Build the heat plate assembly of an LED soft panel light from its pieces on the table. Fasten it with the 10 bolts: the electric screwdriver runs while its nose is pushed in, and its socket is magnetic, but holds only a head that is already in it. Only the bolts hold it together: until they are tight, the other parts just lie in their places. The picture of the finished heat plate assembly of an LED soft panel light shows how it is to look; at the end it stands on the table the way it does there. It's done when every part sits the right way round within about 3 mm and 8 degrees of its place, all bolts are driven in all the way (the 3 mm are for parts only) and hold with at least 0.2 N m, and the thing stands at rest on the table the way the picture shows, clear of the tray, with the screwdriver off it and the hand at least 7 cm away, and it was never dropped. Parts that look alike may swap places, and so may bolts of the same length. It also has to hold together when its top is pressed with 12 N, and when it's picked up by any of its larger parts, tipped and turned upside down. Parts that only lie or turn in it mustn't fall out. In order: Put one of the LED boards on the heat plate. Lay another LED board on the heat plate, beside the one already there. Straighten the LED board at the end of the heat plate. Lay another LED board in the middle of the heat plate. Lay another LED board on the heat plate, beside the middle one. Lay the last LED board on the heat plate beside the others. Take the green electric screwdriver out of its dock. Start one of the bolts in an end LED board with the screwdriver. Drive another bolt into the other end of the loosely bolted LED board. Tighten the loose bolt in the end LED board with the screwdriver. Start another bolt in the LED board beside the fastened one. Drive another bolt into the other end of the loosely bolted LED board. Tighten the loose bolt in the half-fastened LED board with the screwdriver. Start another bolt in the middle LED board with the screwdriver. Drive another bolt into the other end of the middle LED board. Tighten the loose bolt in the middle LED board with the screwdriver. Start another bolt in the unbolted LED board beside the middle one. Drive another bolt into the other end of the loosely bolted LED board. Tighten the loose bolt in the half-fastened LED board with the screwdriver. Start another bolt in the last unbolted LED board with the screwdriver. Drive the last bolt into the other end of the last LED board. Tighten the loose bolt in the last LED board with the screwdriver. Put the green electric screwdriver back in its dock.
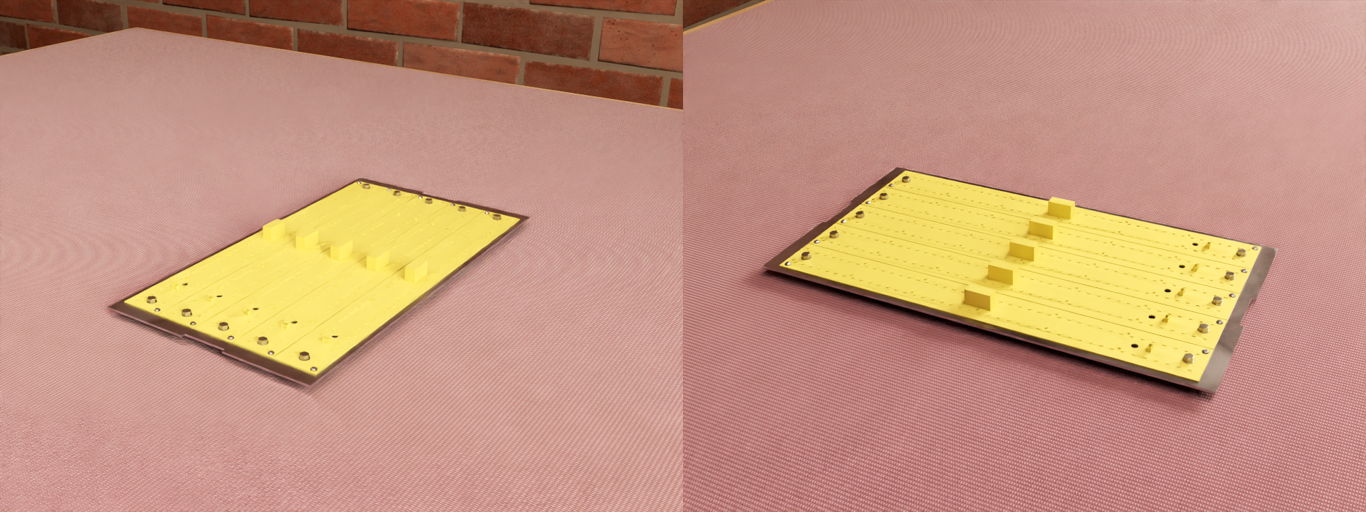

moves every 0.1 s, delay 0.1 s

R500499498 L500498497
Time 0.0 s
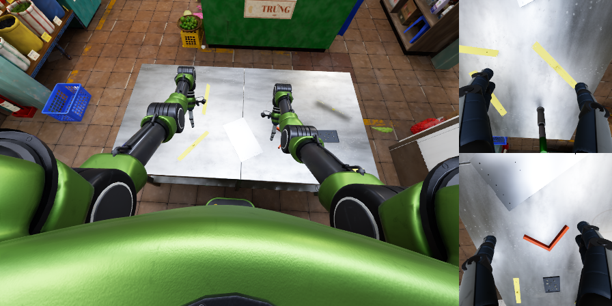C569 R563713371500600500506500600126t500425646i512574647m488574647e559626308 L447702387500600500494500400126t500575645i512426647m488426647e446616323

hold
hold
hold
hold
R500498498
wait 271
R504498499501502499500t500506500i500494500m500494500 L497499501502500500500
R513498502503507498500t500512500i500488500m500488500 L490499508507499500500
R526497506505513497500t500511500i500489500m500489500 L481498518513497501500
R540496509506520495500t500511499i500490499m500490499 L473496528519496501500
R552495510508525493500t500511499i500490499m500490499 L466492535524495502500
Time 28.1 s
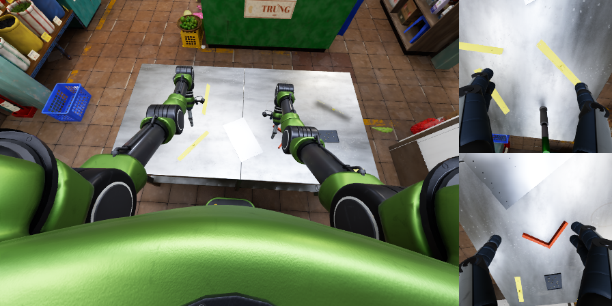C569 R566713373502600502513497599110t500436646i512563647m488563647e560627307 L444702390500600506495506400126t500575645i512426647m488426647e445618322

R558493510508529492500t500511500i500489500m500489500 L460488539527494503500
R561492508509531492500t500512500i500488500m500488500 L456483539529494504500
R563491507508532493500t500513500i500487500m500487500 L454478538529494504500
R564492505508533493500t500512500i500488500m500488500 L453474533529494505500
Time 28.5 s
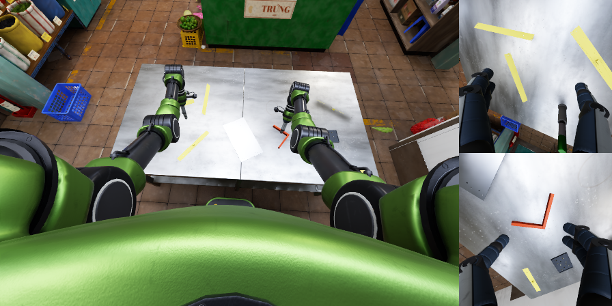C569 R585711377512599509543487590083t500449646i512550647m488550647e569626307 L432699404496594535501535406126t500575645i512426647m488426647e440624316

R563492501507533494500t500512500i500488500m500488500 L453468528529494505500
R562492497507533494500t500512500i500488500m500488500 L454464522528494506500
R561491495507533494500t500502500i500499500m500499500 L454459518528494507500
R560490492506533495500t500512498i500491499m500491499 L454455514527494507500
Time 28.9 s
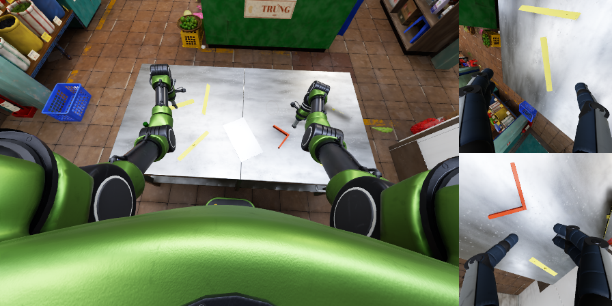C569 R604709378522597510569477569057t500463646i512537647m488537647e578624306 L417691415489579560504560420126t500575645i512426647m488426647e435631308

R560489490506533496500t500524493i500481496m500481496 L455453511526494507500
R560489486506533496500t500534486i500472492m500472492 L457451507525495508500
R558489483506533497500t500494502i500502501m500502501 L460451503524495508500
R556489479505534497500 L462449498524495508500
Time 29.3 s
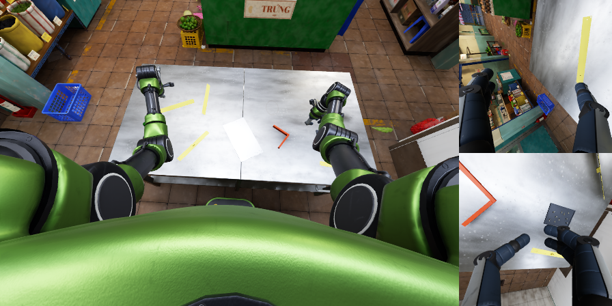C569 R628706376532595506590468531011t500488639i512517643m488517643e588622304 L400673421477553582503584446126t500575645i512426647m488426647e432636301

R555489476505534498500 L464448493523495508500
R555489473505534499500 L466446489523495509500
R553489471505533500500 L467445484522495509500
R551489470505533500500 L468444480521495509500
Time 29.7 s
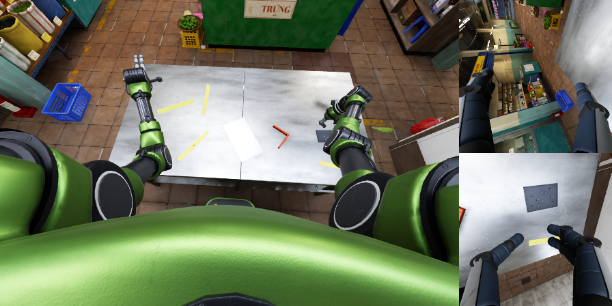C569 R647702368535594498593465491039t500471645i512527646m488527646e596621299 L387655420469527591496595470126t500575645i512426647m488426647e430641294

R549490469505533500500 L470444476521495509500
R548490468506534501500 L473443474520495510500
R546491467506534502500 L475445471520496510500
R544490466506534502500 L478446469519496510500
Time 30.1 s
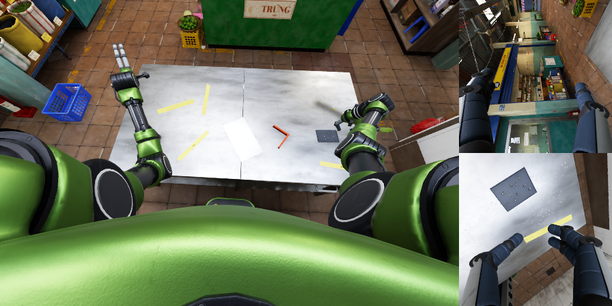C569 R665699358531594490583468454040t500471645i512528646m488528646e604620294 L377635414462501593487599494126t500575645i512426647m488426647e430644286

R542489465506533502500 L481447466519496510500
R540488465507533503500 L484448464518495510500
R538488465507533504500 L486447463518495510500
R537488465507533504500 L487447462517496510500
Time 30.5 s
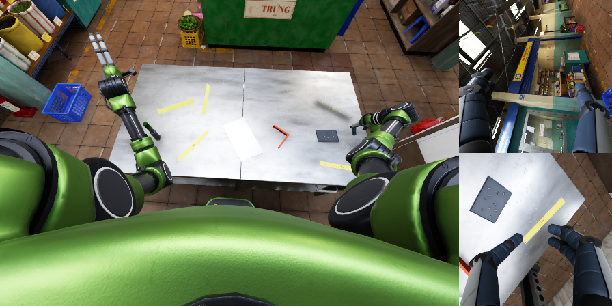C569 R679696347523596486558474423040t500471645i512528646m488528646e611619288 L370616403459476588475596514126t500575645i512426647m488426647e430647279

R536487464508532505500 L489448461517496510500
R535487463508532505500 L491450460516496510500
R533486463509531505500 L494451458516496510500
R531487464509530505500 L496452456516496510500
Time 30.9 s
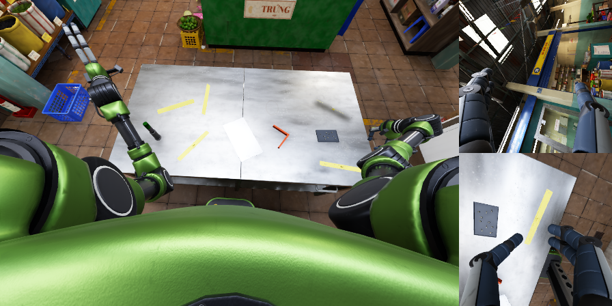C569 R692692335512599488526485405040t500471645i512528646m488528646e617618280 L366598390459455580464588531126t500575645i512426647m488426647e431649273

R527488466508527505500 L498455454516496511500
R523490470507524504500 L500457453515496511500
R518492476506519503500 L502458453515496511500
R512494483505514502500 L504457453514496511500
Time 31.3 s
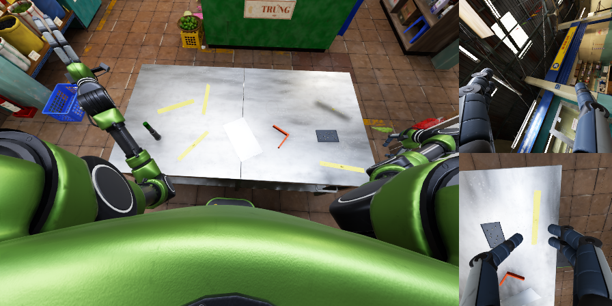C569 R702689324502600495493495400040t500471645i512528646m488528646e622618273 L366582375463437568452576543126t500575645i512426647m488426647e433651268

R507496490503508501500 L507458453514496511500
R502497495 L509459454513496510500
L510464457512496509500
R499498499500500500500 L510468462511497508500
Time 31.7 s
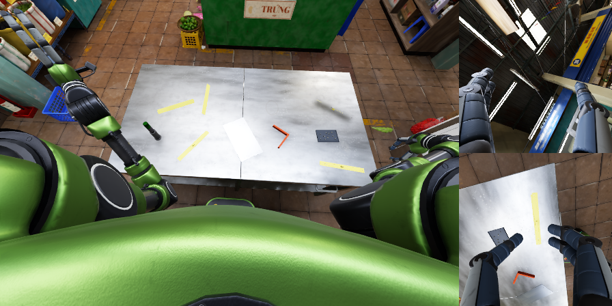C569 R705687320500600499481499402040t500471645i512528646m488528646e623618271 L368567359469423556441562552126t500575645i512426647m488426647e435652263

L510474467509498507500
L508481475506498505500
L504489484504499503500
hold
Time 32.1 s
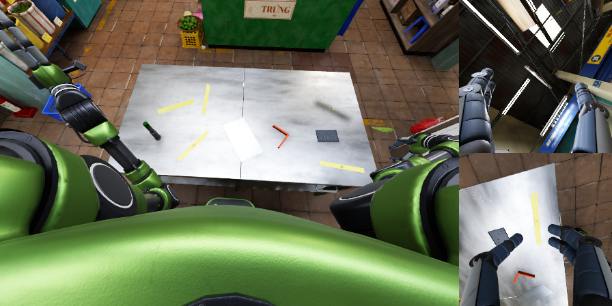C569 R705687320500600499481499402040t500471645i512528646m488528646e623618271 L372557347474415546434551556126t500575645i512426647m488426647e436653260

hold
hold
hold
hold
hold
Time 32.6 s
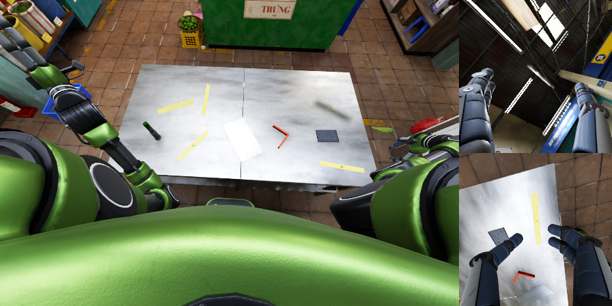C569 R705687320500600499481499402040t500471645i512528646m488528646e623618271 L373556346475414544433549557126t500575645i512426647m488426647e437653259

R499500498 L498501499
R499504499e500505500 L498505499e500505501
R499509499e500511500 L498510499e500511501
R498515499e500518500 L499517498e500517501
R498520499e500523500 L499522498e500522501
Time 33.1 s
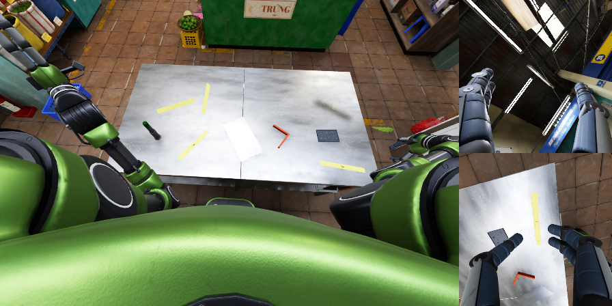C569 R707692324500600499481499402040t500471645i512528646m488528646e625623275 L375561350475414544433549557126t500575645i512426647m488426647e438658263

R499526499e500528500 L499527499e500528501
R499531499e500532500 L498532499e499533501
R499535499e500537500 L498536499e499538502
R499539499e501542500 L498540498e499543502
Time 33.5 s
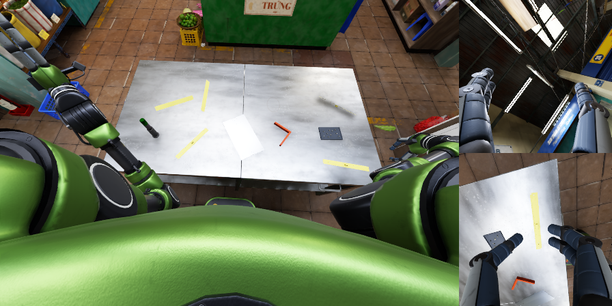C569 R705689320500600499480499402040t500471645i512528646m488528646e623617270 L373558347475414545434549557126t500575645i512426647m488426647e437652260

R499542499e501547501 L498543498e498548503
R499545499e502553501 L499546498e496554506
R500546500e502558501 L499548498e494560508
R501546500e503563501 L499548498e492566511
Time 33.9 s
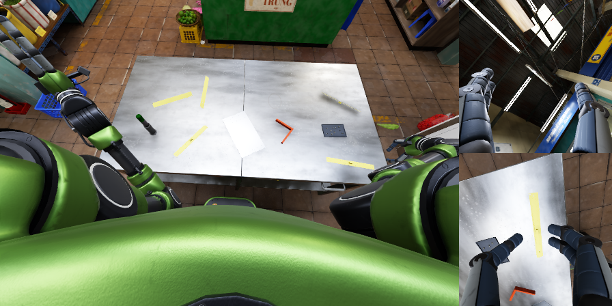C568 R704693324501600500480500402040t500471645i512528646m488528646e622619274 L372562351475414544434549557126t500575645i512426647m488426647e438654261

R501546500e504568502 L499547497e489571515
R502544500e505572502 L499546497e487575518
R503543501e506574502 L500544497e485579521
R503539501e507575502 L500541497e483581523
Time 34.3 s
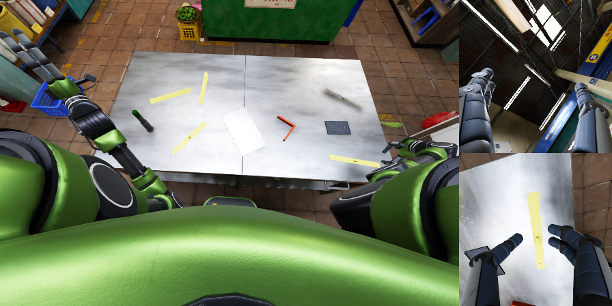C569 R705700321504600500479501402040t500471645i512528646m488528646e622620271 L374569348475414544433548557126t500575645i512426647m488426647e442653255

R504536502e507575502 L500537497e481581525
R504531502e507574502 L500533497e480580527
R505526502e508570503 L500527497e479577528
R505520501e508565503 L500522497e479572528
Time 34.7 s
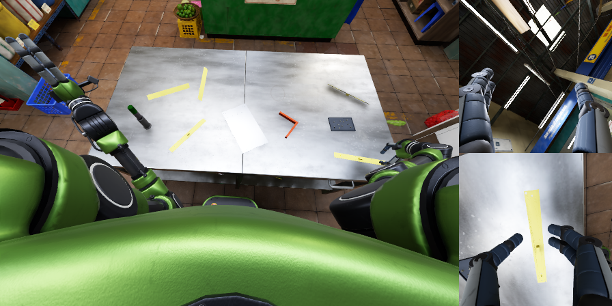C569 R707700322505600501479502402040t500471645i512528646m488528646e624619272 L376569348475414544433548557126t500575645i512426647m488426647e445652254

R505514501e508557503 L500515496e480565527
Re508548502 L500509496e481555526
R504503501e507539502 Le483546524
Re506530502 Le485536520
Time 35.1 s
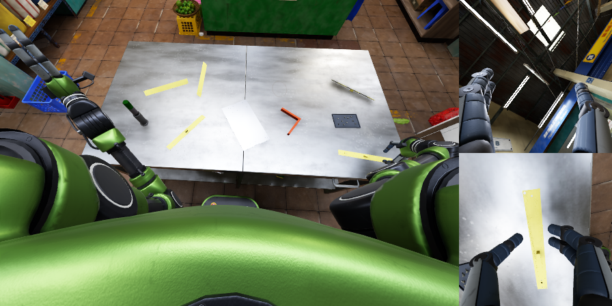C568 R707696325503600500480501402040t500471645i512528646m488528646e624619275 L375564351475414544433548557126t500575645i512426647m488426647e443653259

Re505522502 Le489526516
hold
hold
hold
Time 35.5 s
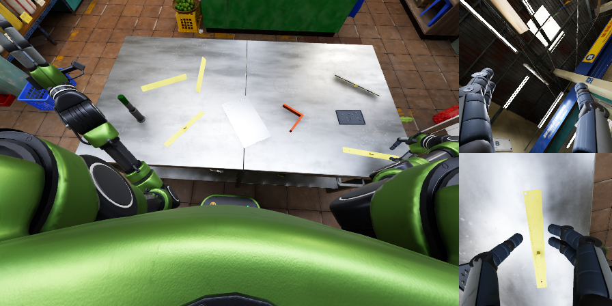C569 R703688319500600499479499402040t500471645i512528646m488528646e619619270 L371557349476414545434549558126t500575645i512426647m488426647e433653261

hold
hold
hold
hold
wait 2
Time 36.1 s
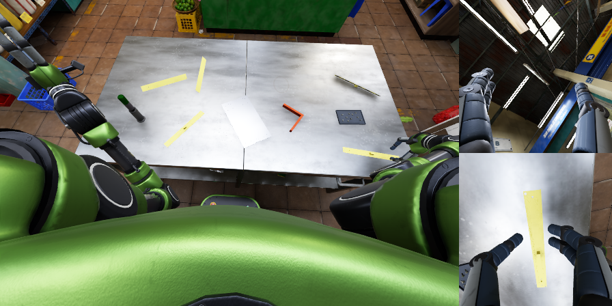C569 R703688319500600499479499402040t500471645i512528646m488528646e620618270 L371557349476414545434549558126t500575645i512426647m488426647e433653262

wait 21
R497499500t500505500i500495500m500495500
R490500501t500512500i500488500m500488500
R481502502t500512500
R472503502t500504499i500497499m500497499
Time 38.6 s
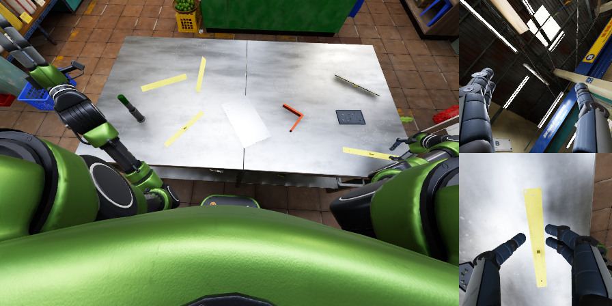C569 R702688319500600499479499402030t500476645i512523647m488523647e619619270 L371557349476414545434549558126t500575645i512426647m488426647e433653262

R468503503501500500500t500514494i500489496m500489496
R467503505t500524488i500480492m500480492
R468504506t500529484i500476490m500476490
R472507504t500519490i500483493m500483493
